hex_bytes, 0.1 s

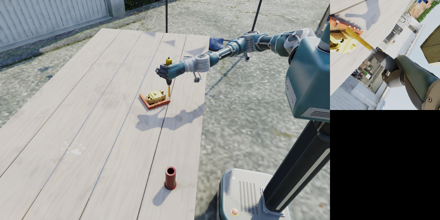R -38 583 913, -84 9 53, -52 15 -84, 0, tips 13 46 122, 17 53 124, 6 40 73, -10 39 71, -22 38 69. Base. Camera 1538, 0 69 73, 100 1 0

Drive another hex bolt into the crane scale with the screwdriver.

7B08367DE7D07CB7AAFF4800800800800800800800800800800800800800800800800800800
